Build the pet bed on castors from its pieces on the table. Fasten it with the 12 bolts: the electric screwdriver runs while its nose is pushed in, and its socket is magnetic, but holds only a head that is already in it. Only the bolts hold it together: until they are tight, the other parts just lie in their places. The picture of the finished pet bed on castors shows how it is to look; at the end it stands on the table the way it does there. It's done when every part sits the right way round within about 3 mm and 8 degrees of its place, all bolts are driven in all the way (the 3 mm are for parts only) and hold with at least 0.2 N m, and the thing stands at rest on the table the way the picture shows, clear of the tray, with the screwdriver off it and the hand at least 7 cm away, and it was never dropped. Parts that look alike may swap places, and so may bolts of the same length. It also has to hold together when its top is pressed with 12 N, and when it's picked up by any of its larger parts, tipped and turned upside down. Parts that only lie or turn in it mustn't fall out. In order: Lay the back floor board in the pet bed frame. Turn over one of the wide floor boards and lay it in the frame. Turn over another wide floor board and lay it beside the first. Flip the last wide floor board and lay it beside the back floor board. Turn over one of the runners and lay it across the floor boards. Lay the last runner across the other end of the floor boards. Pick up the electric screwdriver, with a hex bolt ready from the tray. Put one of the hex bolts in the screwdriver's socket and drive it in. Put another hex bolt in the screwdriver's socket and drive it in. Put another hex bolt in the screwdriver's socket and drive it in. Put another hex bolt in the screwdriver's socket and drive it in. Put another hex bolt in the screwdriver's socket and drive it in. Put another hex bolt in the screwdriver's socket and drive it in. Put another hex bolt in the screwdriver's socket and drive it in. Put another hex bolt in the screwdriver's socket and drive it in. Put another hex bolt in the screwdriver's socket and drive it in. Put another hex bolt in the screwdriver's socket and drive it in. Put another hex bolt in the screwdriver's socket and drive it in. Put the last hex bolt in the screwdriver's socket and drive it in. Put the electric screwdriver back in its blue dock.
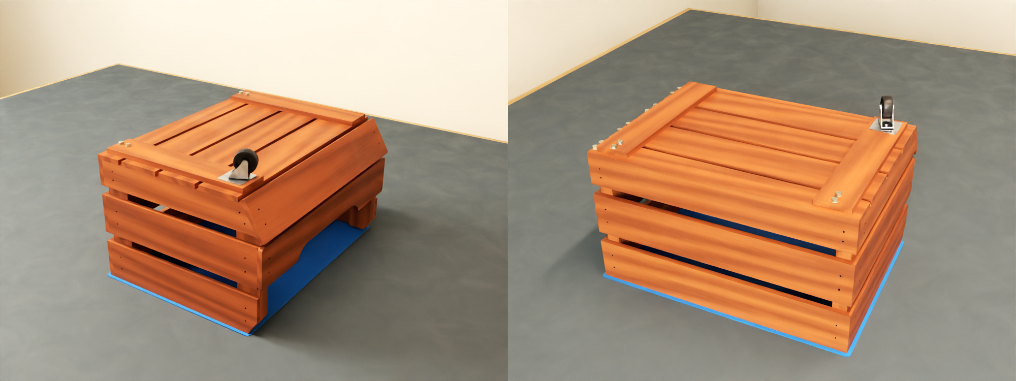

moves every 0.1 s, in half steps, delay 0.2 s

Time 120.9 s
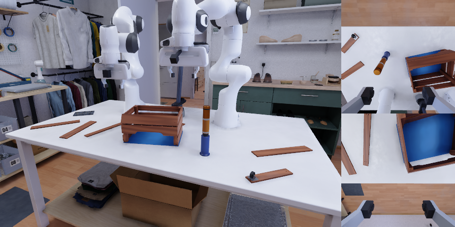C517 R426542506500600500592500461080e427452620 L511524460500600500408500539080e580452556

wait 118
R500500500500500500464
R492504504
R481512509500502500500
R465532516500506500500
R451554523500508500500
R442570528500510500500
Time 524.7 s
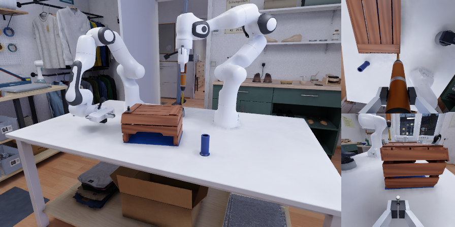C517 R411592545597512477477500403002e386475592 L516525537497600500516501599031e630462577

L496500500
L496502494502500498500
hold
hold
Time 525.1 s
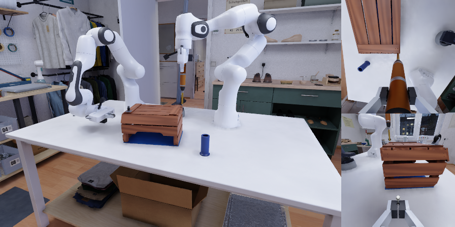C517 R411592545597512477477500403002e386475592 L515526537498600500517501599031e629462577

hold
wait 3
L500502500
L502506500
L502508500
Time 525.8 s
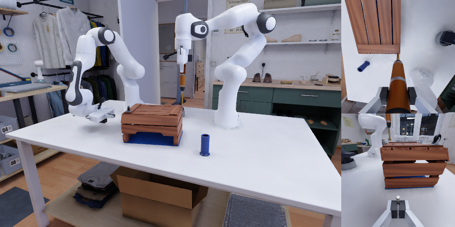C517 R411592545597512477477500403002e386475592 L515526537498600500517500599031e628461576

L500508500
L500508500
L500510500
L502510500
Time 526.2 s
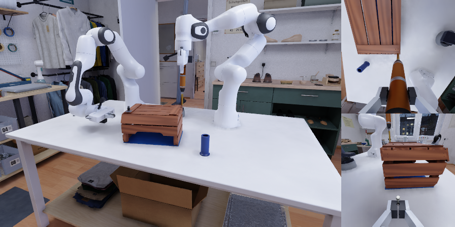C517 R411592545597512477477500403002e386475592 L515527537498600500517500599031e628461576

hold
L502508500
hold
hold
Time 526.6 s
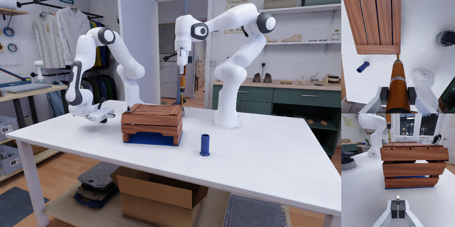C517 R411592545597512477477500403002e386475592 L515528537498600500517500599031e628461576

hold
hold
hold
L502508500
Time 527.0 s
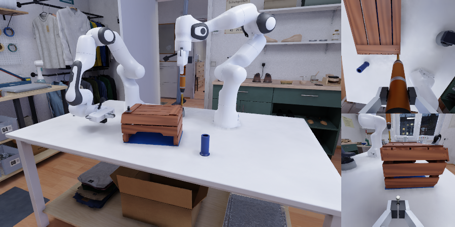C517 R411592545597512477477500403002e386475592 L515528536498600500517500599031e628461576

hold
hold
hold
hold
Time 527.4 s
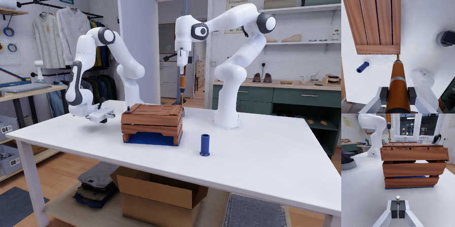C517 R411592545597512477477500403002e386475592 L515528536498600500517500599031e628461576

hold
hold
L502508500
hold
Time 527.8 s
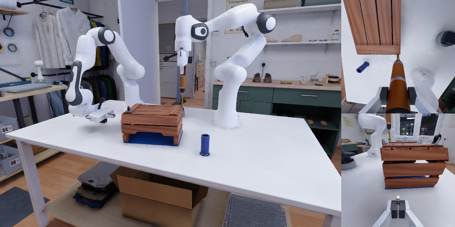C517 R411592545597512477477500403002e386475592 L515528536498600500516500599031e628461576

hold
hold
hold
hold
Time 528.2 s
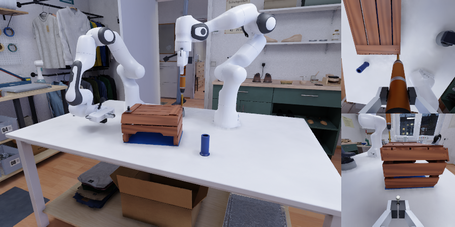C517 R411592545597512477477500403002e386475592 L515528536497600500517500599031e628461576

L502508500
hold
hold
hold
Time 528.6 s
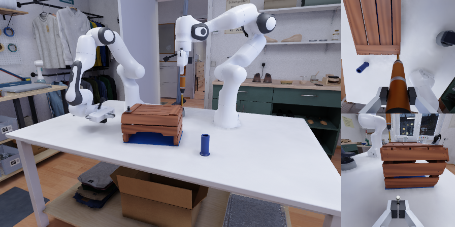C517 R411592545597512477477500403002e386475592 L515529536497600500517500599031e628461576

hold
L500508500
hold
hold
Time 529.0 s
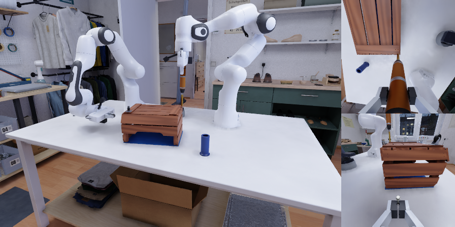C517 R411592545597512477477500403002e386475592 L515529536497600500517500599031e628461576

hold
hold
hold
hold
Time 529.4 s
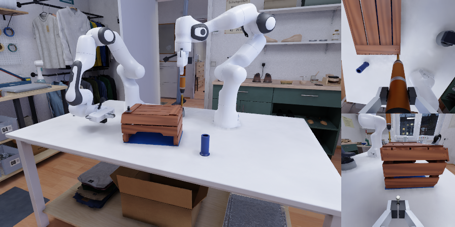C517 R411592545597512477477500403002e386475592 L515529536498600500517500599031e628461576

hold
hold
hold
hold
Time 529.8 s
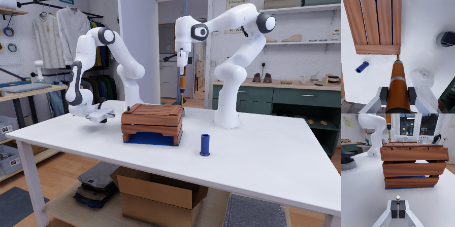C517 R411592545597512477477500403002e386475592 L515529536498600500516500599031e628461576

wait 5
L502498500
L502488500
L498472502
L490454505
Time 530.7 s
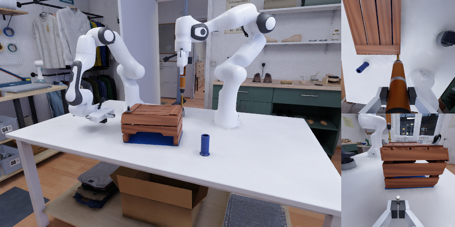C517 R411592545597512477477500403002e386475592 L515528536498600500516500599031e628461576

L465446514
L437448526
L416460535
L406474540e424468475
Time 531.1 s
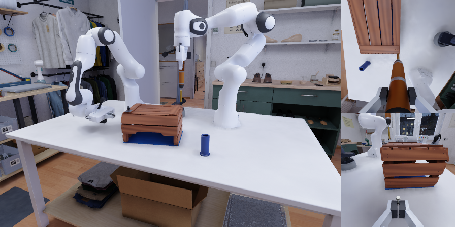C517 R411592545597512477477500403002e386475592 L510519538498600500516500599031e623458575

L400486540
L398492540
L398498538
L398500536
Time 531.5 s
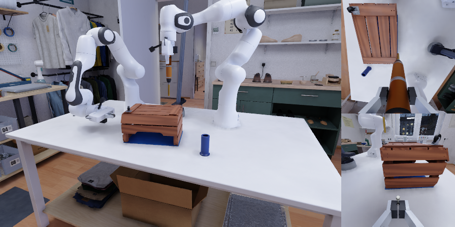C517 R411592545597512477477500403002e386475592 L490514547499600500516500599031e605452571

L398504532
L398508530
L397512524
L395516518
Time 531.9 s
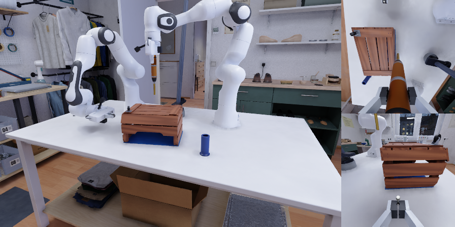C517 R411592545597512477477500403002e386475592 L468515554499600500517500599031e584451568

L394520510
L396522504
L399526492
L401532480500500500500
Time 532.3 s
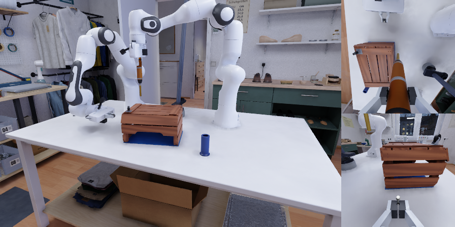C517 R411592545597512477477500403002e386475592 L446519558499600500517500599031e563455565

L404538468
L412542461
L419548455
L429554454
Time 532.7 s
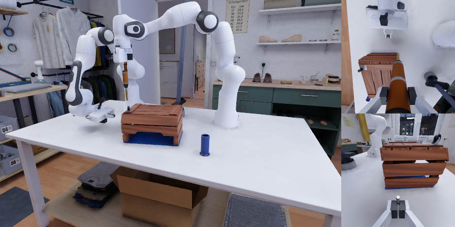C517 R411592545597512477477500403002e386475592 L425526554500600500517500599031e542465561

L452550465
L473538480
L490518493
L498506496
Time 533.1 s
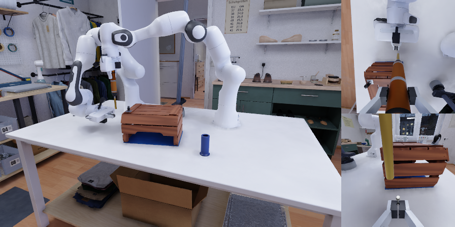C517 R411592545597512477477500403002e386475592 L412537546500600501517499599031e531475557

hold
hold
hold
hold
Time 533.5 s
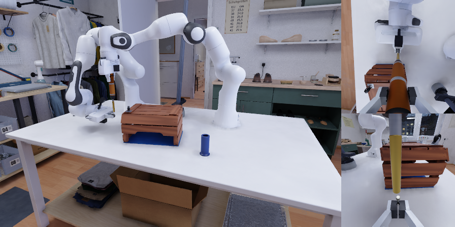C517 R411592545597512477477500403002e386475592 L412539546499600500517500599031e531475557

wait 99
L500500500
L498504498
L496506498
L496508498
R500498500 L498506500
L500508500
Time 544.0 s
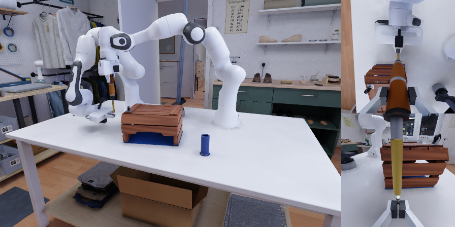C517 R411592545597512477477500403002e386475592 L411540545499600500517500599031e530476557

L500508500
L500510500
R500500500500500498500 L500512500
R502498500498500494500 L502516498e498500506
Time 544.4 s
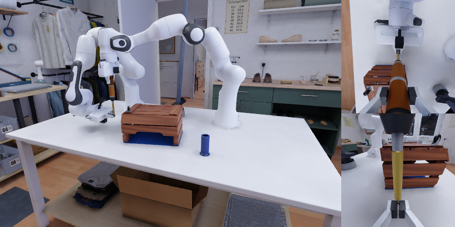C517 R411592545597512477477500403002e386475592 L411542545499600500517500599031e530476557

R502496500497500490500 L502516498
R502496498497500488500
R500496498497500490500 L504510500
R500498500 L504510500
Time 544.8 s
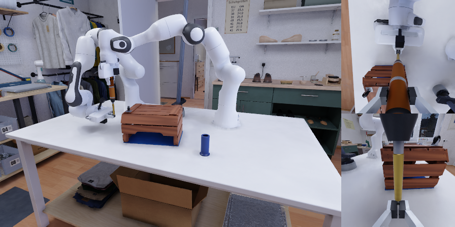C517 R411593545597508477477500403002e384477591 L411544545499600501516499599031e530476558

L504506500
L500502500
R500496500 L500498500
L498500500
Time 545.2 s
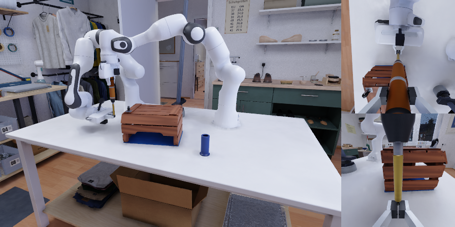C517 R412593545597504477477500403002e383478591 L411544545498600500517500599031e530476558

L498500500
hold
hold
hold
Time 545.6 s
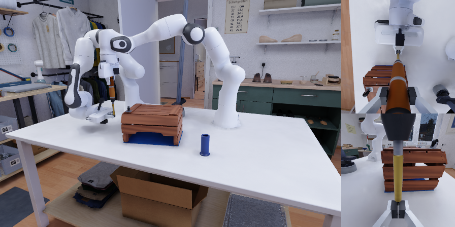C517 R412592545597504477477500403002e383478591 L411543545499600500517500599031e530476558

hold
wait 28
R500500500500500498516
hold
R500500500500500500500
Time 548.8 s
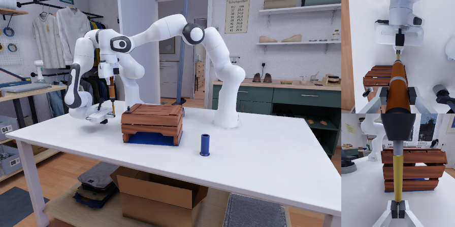C517 R412592545597504477477500403002e383478591 L411543545499600500517500599031e530476558

hold
hold
hold
L500490500
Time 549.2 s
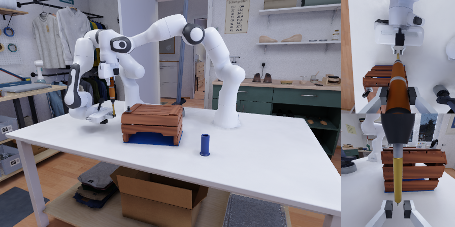C517 R412592545597504477477500403018e383478591 L411544545499600500517500599031e530476558

L500480500
R494500502 L502466500
R484498505 L504454500
R469496510500496502500 L516442499
R451498519500488506500 L538430496
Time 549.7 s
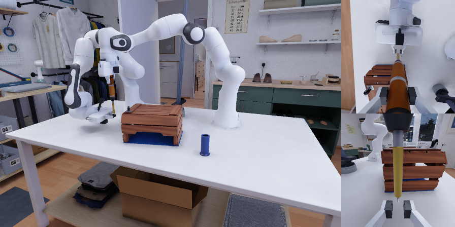C517 R411592545597504477477500403018e383478591 L411539545499600500517500599031e531475558

R434500532503476512496 L562422492
R421504547503460520500 L578430491
R411506553499448524500 L588442491
R409506554498442526496 L594452490
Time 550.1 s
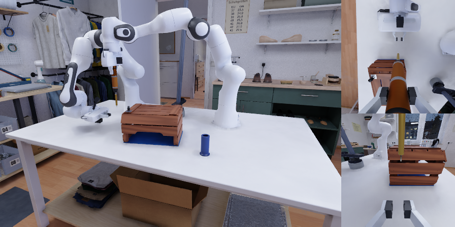C517 R399592551599510490490500401018e381478592 L421525544499600500517500599031e543465559

R411506549496440528500 L597460488
R412506543492438529500 L599466488
R410508539490438527500 L599470488
R408510536488440527500 L601474488500500500500
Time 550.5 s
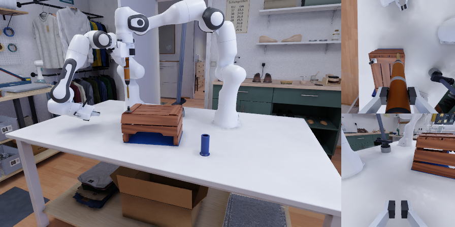C517 R380593561591530529530499405010e381479591 L441515542498600500517500599031e562455562

R406512532485440525500 L603478488
R408510530481440523500 L605482488
R409508528479438521500 L605486486
R411508527477438519500 L605490488e597500518
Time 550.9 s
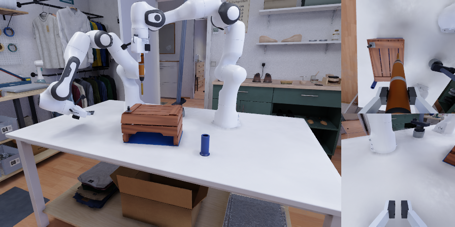C517 R360595569564549559568500426010e384478590 L463511540498600500517500599031e583451567

R415510527475440516500 L605492488
R420510529473440514500 L606498490
R426508531471440512500 L603504488
R432508534470440508500 L603512488500500500500
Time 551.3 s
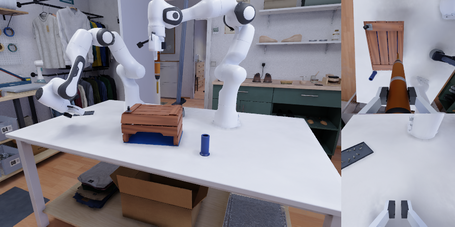C517 R342597575529566569592499462010e387473594 L485509537498600500517500599031e604452571

R436510540470440504500 L599522488
R445510543470440502500 L590536491
R453510549470442498500 L568544492
R461512554470442494500 L536540496
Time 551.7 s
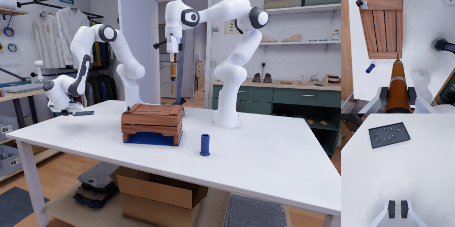C517 R327599582498580560600499505010e389467603 L507513535497600500517500599031e623458577

R468512562469440492500 L512526497
R474512568471440488500 L504510498
R482512571473442486500
R487512577477444483500 L500498500
